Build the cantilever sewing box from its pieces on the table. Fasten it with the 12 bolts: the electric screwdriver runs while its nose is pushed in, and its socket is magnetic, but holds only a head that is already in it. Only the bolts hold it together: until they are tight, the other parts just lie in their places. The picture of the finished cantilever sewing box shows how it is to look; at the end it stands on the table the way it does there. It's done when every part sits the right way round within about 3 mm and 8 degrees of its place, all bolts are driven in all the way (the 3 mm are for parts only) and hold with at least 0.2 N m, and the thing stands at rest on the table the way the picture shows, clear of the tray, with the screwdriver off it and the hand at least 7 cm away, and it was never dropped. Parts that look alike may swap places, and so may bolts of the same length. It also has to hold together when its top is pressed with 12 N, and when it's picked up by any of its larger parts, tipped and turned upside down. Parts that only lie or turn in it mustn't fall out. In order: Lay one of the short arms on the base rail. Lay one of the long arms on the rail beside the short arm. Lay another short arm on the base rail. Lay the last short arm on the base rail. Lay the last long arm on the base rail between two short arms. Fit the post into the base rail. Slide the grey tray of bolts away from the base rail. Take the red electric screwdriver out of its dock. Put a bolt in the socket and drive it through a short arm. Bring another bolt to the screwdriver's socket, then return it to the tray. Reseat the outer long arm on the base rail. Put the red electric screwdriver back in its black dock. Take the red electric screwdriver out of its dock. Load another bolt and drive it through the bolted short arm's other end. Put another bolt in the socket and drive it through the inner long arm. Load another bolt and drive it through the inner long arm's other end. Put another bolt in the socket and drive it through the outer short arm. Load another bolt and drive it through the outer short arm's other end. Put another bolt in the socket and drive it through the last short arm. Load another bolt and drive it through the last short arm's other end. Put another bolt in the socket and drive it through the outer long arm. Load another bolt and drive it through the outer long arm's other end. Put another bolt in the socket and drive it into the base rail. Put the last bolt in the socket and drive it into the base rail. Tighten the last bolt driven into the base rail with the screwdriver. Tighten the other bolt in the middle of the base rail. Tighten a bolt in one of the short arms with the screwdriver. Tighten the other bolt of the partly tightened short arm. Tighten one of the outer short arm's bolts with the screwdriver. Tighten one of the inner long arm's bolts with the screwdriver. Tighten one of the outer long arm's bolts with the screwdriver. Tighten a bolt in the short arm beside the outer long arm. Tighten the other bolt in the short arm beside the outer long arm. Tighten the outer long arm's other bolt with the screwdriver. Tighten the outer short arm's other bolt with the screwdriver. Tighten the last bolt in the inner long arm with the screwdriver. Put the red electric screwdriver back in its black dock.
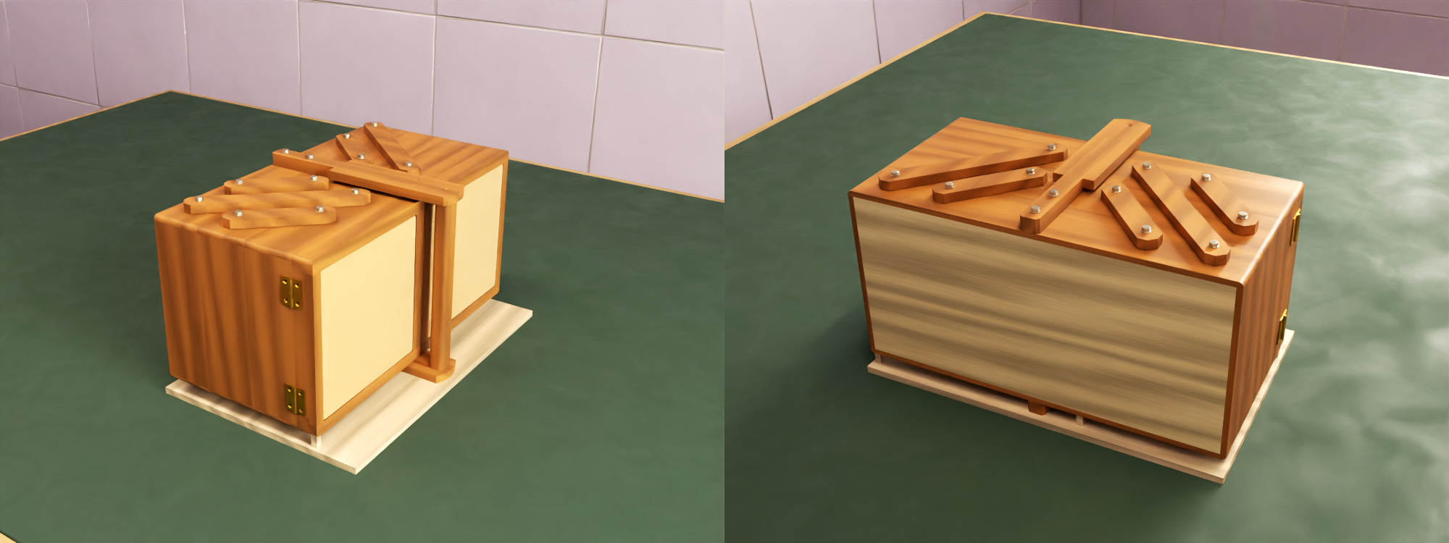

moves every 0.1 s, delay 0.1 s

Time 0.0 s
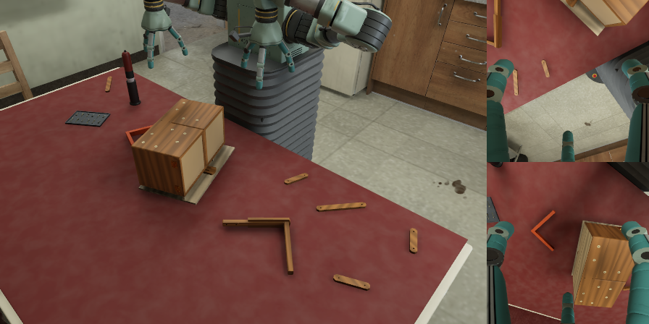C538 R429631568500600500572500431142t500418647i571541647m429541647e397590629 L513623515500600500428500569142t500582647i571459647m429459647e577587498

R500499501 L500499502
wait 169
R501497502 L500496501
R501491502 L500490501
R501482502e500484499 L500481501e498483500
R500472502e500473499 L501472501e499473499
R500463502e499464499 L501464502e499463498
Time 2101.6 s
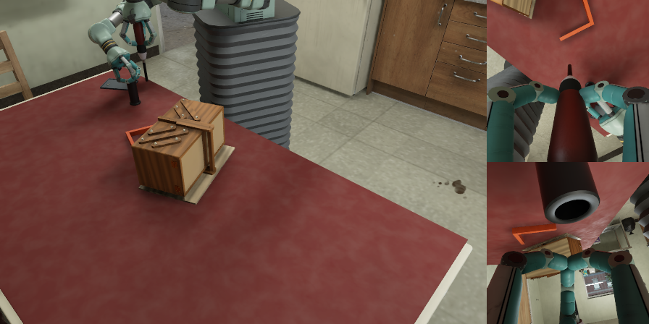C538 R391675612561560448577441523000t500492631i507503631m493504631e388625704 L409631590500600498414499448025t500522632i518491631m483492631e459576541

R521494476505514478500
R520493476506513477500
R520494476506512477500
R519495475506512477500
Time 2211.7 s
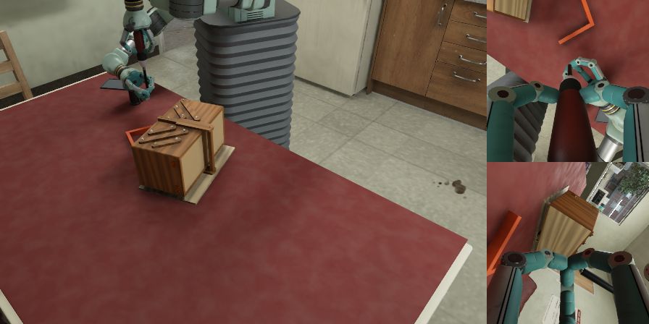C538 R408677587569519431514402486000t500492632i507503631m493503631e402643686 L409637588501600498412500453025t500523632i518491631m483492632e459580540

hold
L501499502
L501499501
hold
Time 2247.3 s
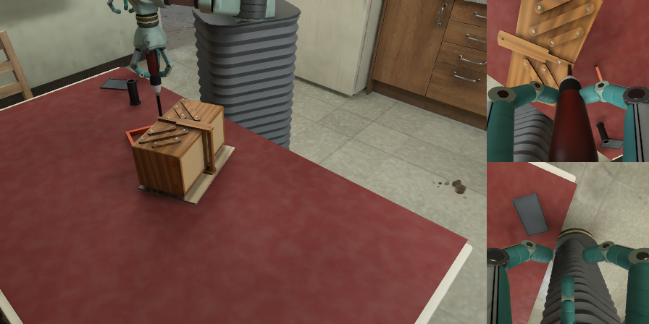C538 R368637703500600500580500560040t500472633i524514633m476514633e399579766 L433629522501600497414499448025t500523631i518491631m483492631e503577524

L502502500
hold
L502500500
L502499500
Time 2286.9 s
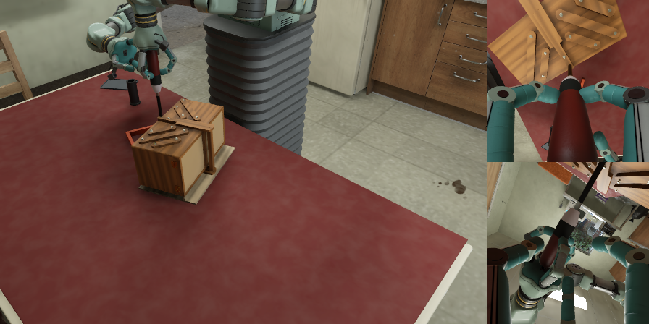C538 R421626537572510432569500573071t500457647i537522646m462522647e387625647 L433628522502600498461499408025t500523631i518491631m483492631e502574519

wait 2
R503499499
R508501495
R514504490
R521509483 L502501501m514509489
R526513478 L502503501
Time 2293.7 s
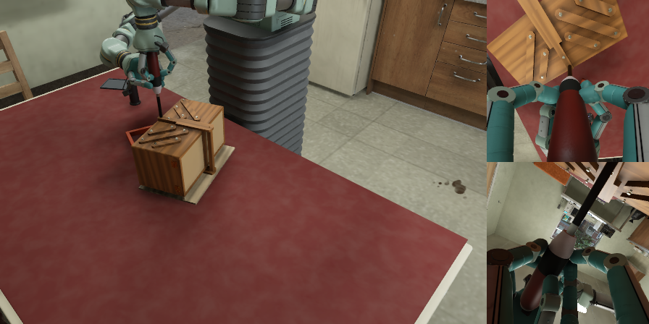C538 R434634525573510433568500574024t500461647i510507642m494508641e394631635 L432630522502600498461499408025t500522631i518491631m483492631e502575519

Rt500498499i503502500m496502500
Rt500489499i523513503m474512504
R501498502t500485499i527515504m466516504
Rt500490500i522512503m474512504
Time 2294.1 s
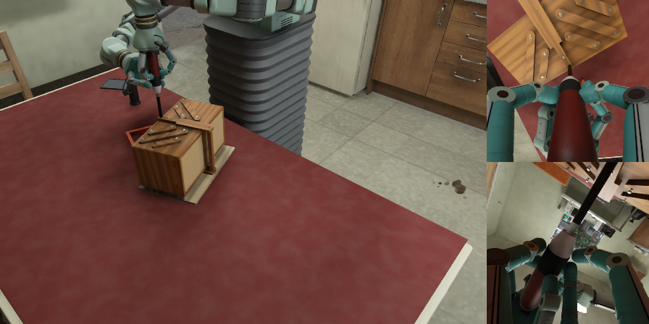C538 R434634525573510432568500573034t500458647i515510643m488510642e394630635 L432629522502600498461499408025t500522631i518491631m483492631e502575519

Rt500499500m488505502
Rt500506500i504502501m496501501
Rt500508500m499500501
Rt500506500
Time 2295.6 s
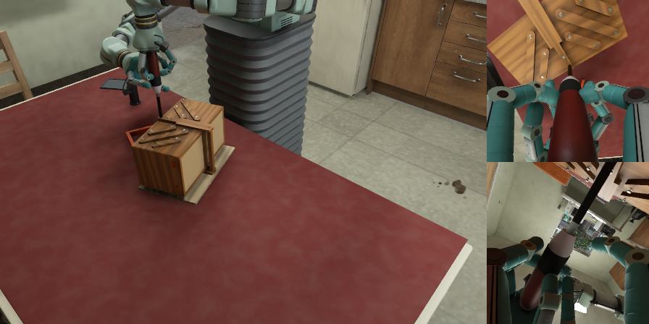C538 R434634525573510432568500573070t500457647i537522647m463522647e394630636 L432629522502600498461499408025t500523631i518491631m482492631e502575519

hold
hold
hold
hold
hold
hold
hold
Lm515509489
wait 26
Lm516508489
hold
hold
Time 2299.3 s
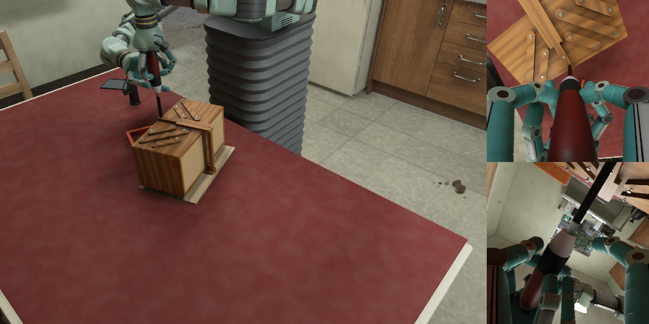C538 R434634525573510432568500573070t500457647i537522647m463522647e394630636 L432629522502600498461499408025t500523631i518491631m483492631e502575519

hold
hold
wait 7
R500498501
R496496506 L501497500
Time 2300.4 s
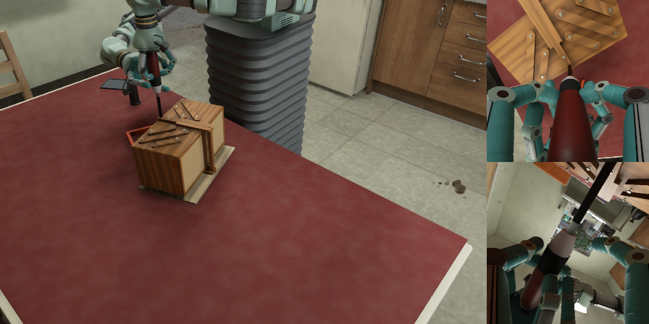C538 R434634525573510432568500573070t500457647i537522647m463522647e394630636 L432629522502600498461499408025t500523631i518491631m483492631e502575519

R490492512 L501494500
R481486520 L501490500
R473482525 L501486501
R472480527 L503482501
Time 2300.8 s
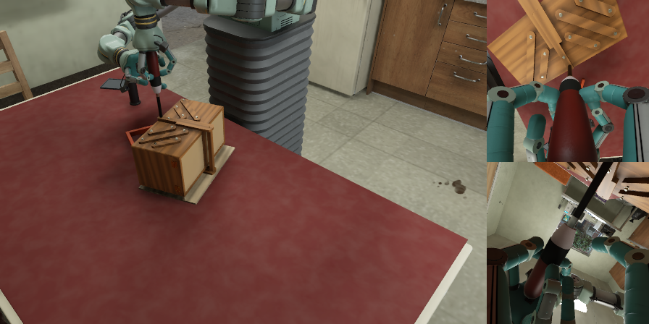C538 R430632528573511432568500573070t500457647i537522647m463522647e392630638 L432629522502600499461500408025t500522631i518491631m483491631e502575519

R477481525 L506482501
R489486517500499500500 L511486499500499501500
R501492508 L516490497500498500500
R509496500500498500500 L517494496
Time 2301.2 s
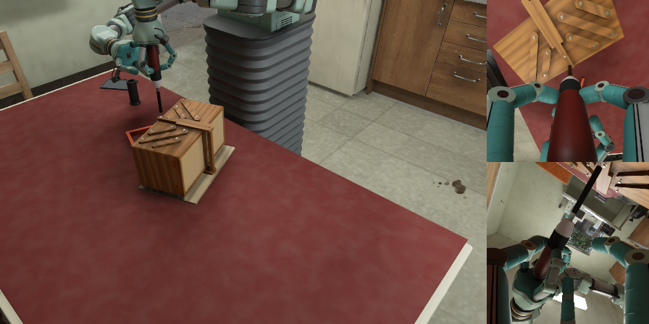C538 R424627535573510432568500573070t500457647i537522647m463522647e388626645 L434624522502600498461499408025t500522631i518491631m483491631e503572519

R512498497 L516496497500498500500m516509489
L512497498
Li482513483
hold
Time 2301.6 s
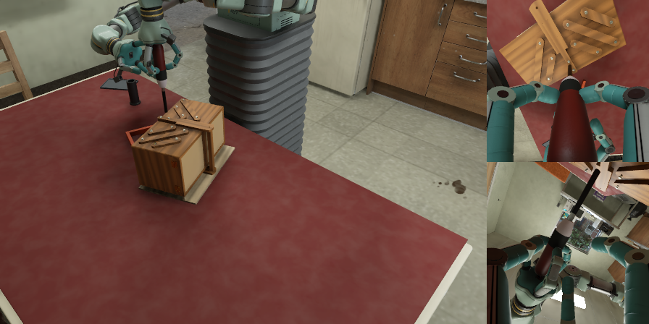C538 R426627534574510434567500574070t500457647i537522647m463522647e389626644 L438624520502600499463499407025t500522631i518491631m483492631e507571517

hold
hold
hold
hold
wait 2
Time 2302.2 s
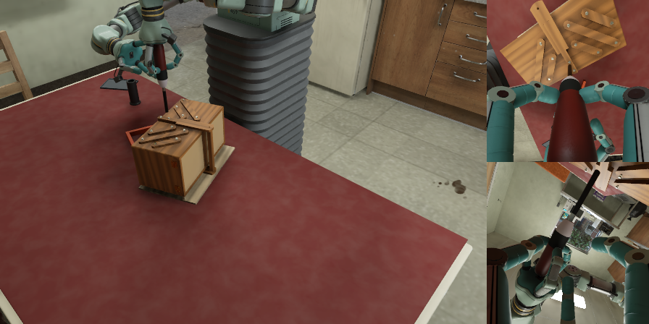C538 R426627534574510434567500574070t500457647i537522647m463522647e389626644 L438624520502600499463499407025t500523631i518491631m483492631e508571517

R502498501
hold
hold
hold
Li481513483
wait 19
L501499501500494500500
L502501500500482500500
L502503499500468500500
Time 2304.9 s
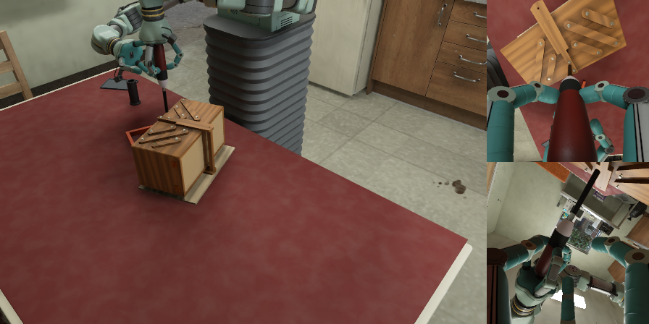C538 R426627534574510434567500574070t500457647i537522647m463522647e389626644 L438624520502600499465499406025t500523631i518491631m483492631e508571517

L502505499500456500500
L502506499500452500500
L502507499500455499500
L501506499500466499500
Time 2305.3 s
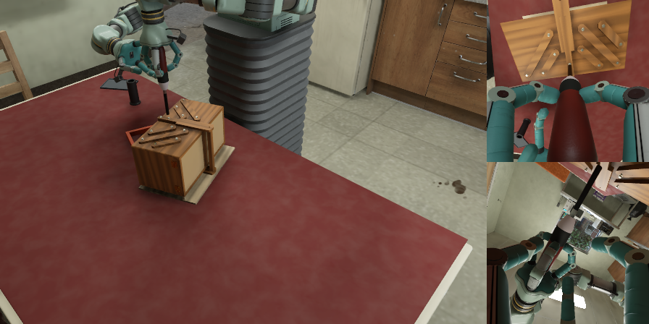C538 R426627534574510434567500574070t500457647i537522647m463522647e389626644 L438626520503600500506500400025t500523631i518491631m483492631e507574516

L501505500499483500500
L502504501499505500500
L503502501500530500500
L504500501500550500500
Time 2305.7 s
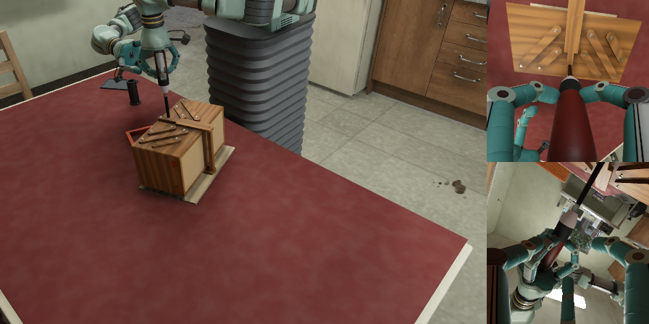C538 R426627534574510434567500574070t500457647i537522647m463522647e389626644 L438628520503600500518499402025t500523631i518491631m483492631e507576516

L504498500500563500500
L504498500500568500500
L503498500500570500500e502495500
L503499500500567500500
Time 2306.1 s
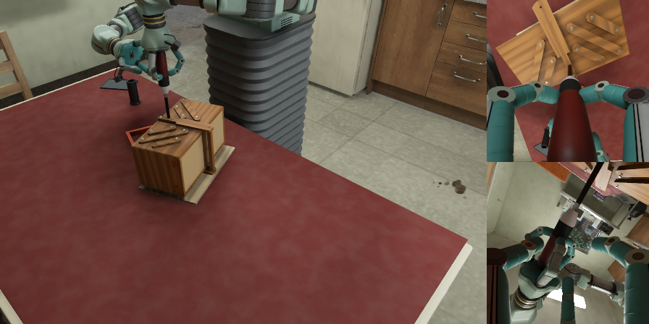C538 R426626534574510434567500574070t500457647i537522647m463522647e389626644 L439628519502600498454499411025t500523631i518491631m483492631e508573516

L503499500500560500500
L502499501500538500500
L502499502500502500500
L501499502500469500500
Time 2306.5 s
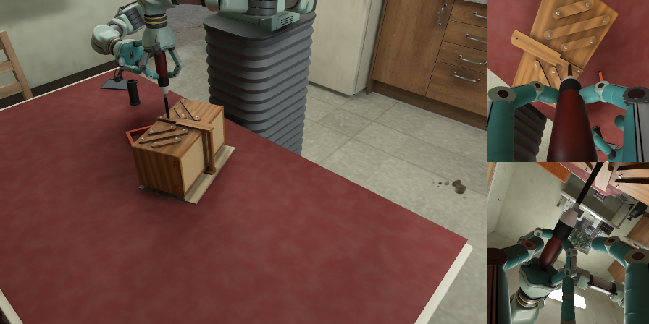C538 R426626534574510434567500574071t500457647i537522647m462522647e389626644 L439628519501600497419499442025t500523631i518491631m483492631e509572515

L500499502500448500500
L500499502500448500500
L499499502500462500500i481512483
L500499502500478500500
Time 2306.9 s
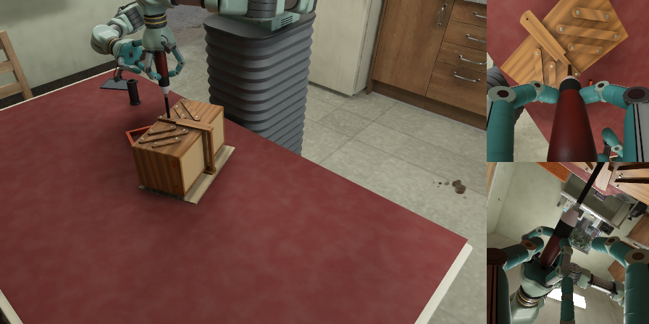C538 R426627535574510434567500574070t500457647i537522647m462522647e389626644 L439628519502600498455499411025t500523631i518491631m483491631e508574515

hold
hold
Lt500485491
hold
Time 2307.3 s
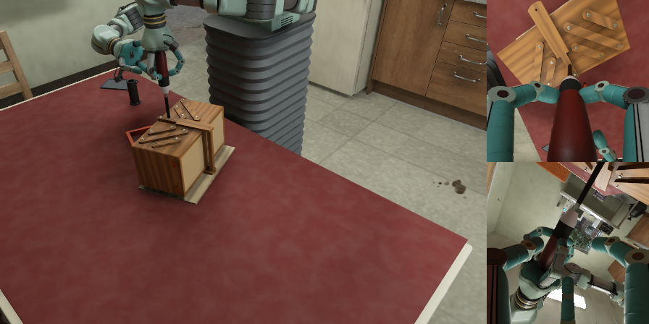C538 R427627534574510434567500574070t500457647i537522647m463522647e389626644 L439628520502600498463499407025t500523631i518491631m483491631e508574515

hold
Lm516510488
hold
hold
hold
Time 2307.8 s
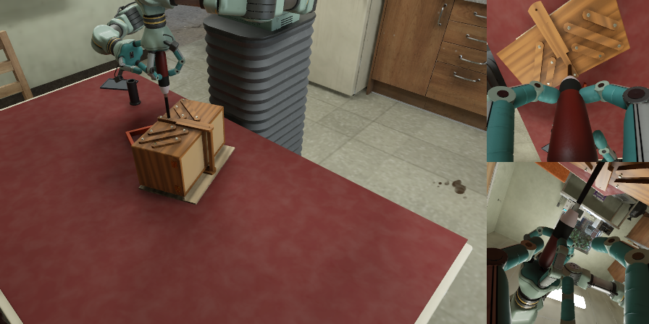C538 R427626534574510434567500574070t500457647i537522647m463522647e389626644 L439628520502600498463499407025t500523631i518491631m483492631e508574515

hold
hold
hold
hold
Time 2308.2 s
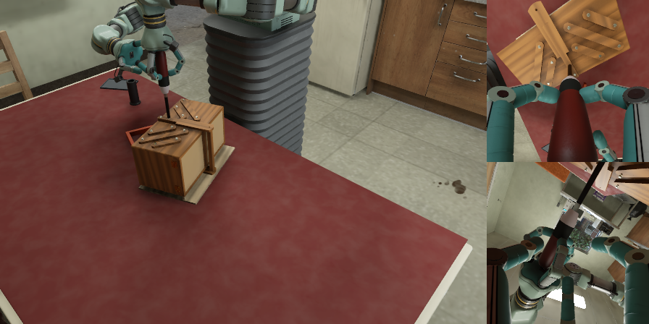C538 R426626534574510434567500574070t500457647i537522647m463522647e389626644 L439628520502600498463499407025t500523631i518491631m483492631e508574515

hold
hold
hold
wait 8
L501501501
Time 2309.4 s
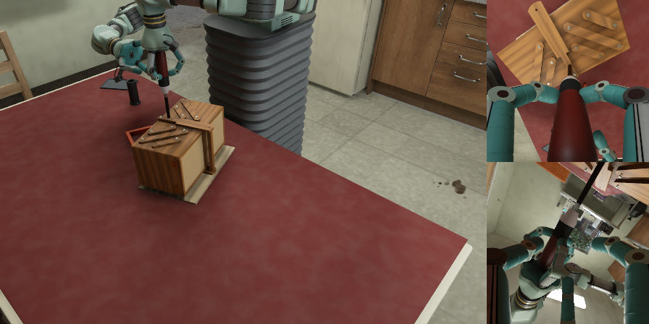C538 R426626534574510434567500574070t500457647i537522647m463522647e389626644 L439628520502600498463499407025t500523631i518491631m483492631e508574515

L501502501
L501504500
L501505500
hold
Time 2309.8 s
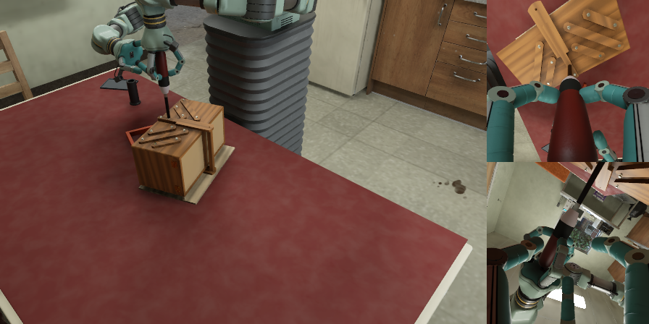C538 R427626535574510434567500574070t500457647i537522647m463522647e389626644 L439628520502600498463499407025t500523631i518491631m483492631e508574515

hold
L502503501
L502501501
L502500501i481511484
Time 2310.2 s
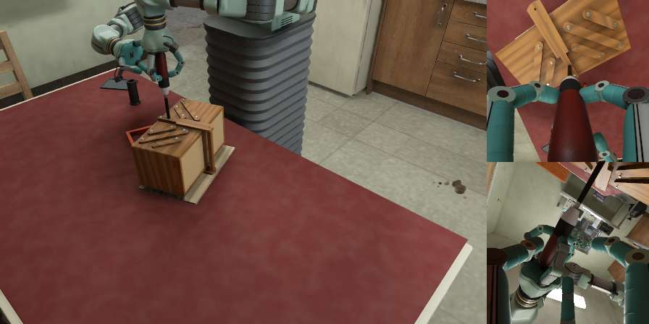C538 R426626534574510434567500574070t500457647i537522647m463522647e389626644 L439629520502600498463499407025t500523631i518491631m483492631e508575515

L501498501
L501497500
L501497500m516510488
hold
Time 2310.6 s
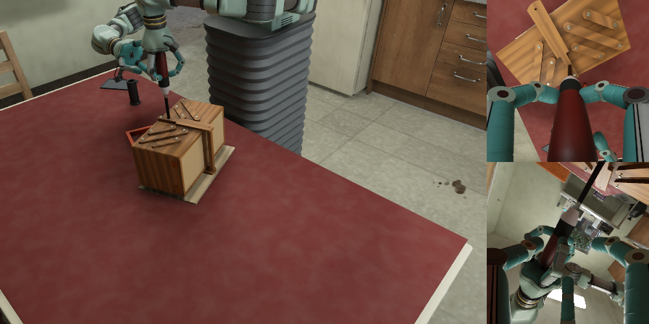C538 R427626534574510434567500574070t500457647i537522647m463522647e389626644 L439629520502600498463499407025t500523631i518491631m483492631e508574515

hold
hold
hold
hold
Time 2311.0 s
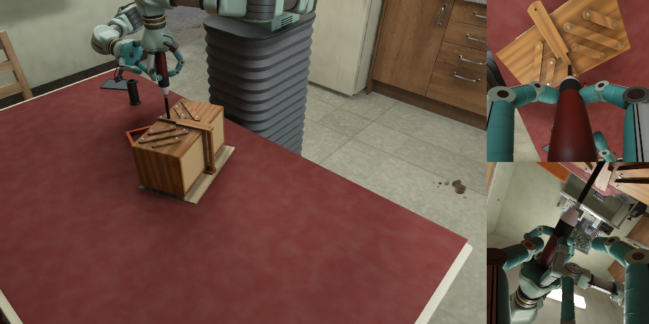C538 R426627534574510434567500574070t500457647i537522647m463522647e389626644 L439629519502600499463500407025t500523632i518491631m483492631e508574515

hold
hold
hold
hold
